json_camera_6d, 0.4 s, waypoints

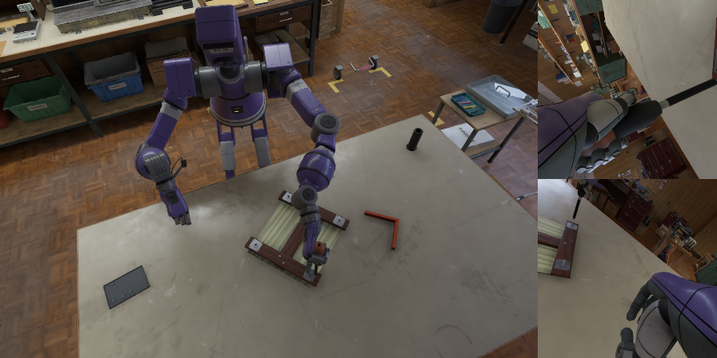R -292 139 1109, 4 61 79, 45 70 -56, 5, tips 17 33 107, 18 61 108, 6 44 74, -10 40 66. L 191 261 941, 76 64 -10, 63 -69 37, 0, tips 65 -96 79, 21 -30 72, 5 -26 64, -11 -25 58. Base. Camera 1119, -5 -61 -79
{"right": {"position": [-0.292, 0.139, 1.109], "rotation": [0.893, -0.379, 0.243, 0.448, 0.696, -0.561], "gripper": 0.005, "thumb": [0.017, 0.033, 0.107], "index": [0.018, 0.061, 0.108], "middle": [0.006, 0.044, 0.074], "ring": [-0.010, 0.040, 0.066]}, "left": {"position": [0.191, 0.261, 0.941], "rotation": [-0.162, 0.344, 0.925, 0.627, -0.688, 0.365], "gripper": 0.000, "thumb": [0.065, -0.096, 0.079], "index": [0.021, -0.030, 0.072], "middle": [0.005, -0.026, 0.064], "ring": [-0.011, -0.025, 0.058]}, "base": [0.000, 0.000, 0.000]}

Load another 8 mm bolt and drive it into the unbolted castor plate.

{"right": {"position": [-0.293, 0.139, 1.109], "rotation": [0.893, -0.379, 0.243, 0.448, 0.696, -0.561], "gripper": 0.004, "thumb": [0.017, 0.033, 0.106], "index": [0.018, 0.061, 0.107], "middle": [0.007, 0.044, 0.074], "ring": [-0.010, 0.040, 0.066]}, "left": {"position": [0.192, 0.267, 0.948], "rotation": [-0.165, 0.342, 0.925, 0.630, -0.685, 0.366], "gripper": 0.000, "thumb": [0.064, -0.096, 0.080], "index": [0.021, -0.030, 0.069], "middle": [0.005, -0.030, 0.061], "ring": [-0.011, -0.028, 0.054]}, "base": [0.000, 0.000, 0.000]}
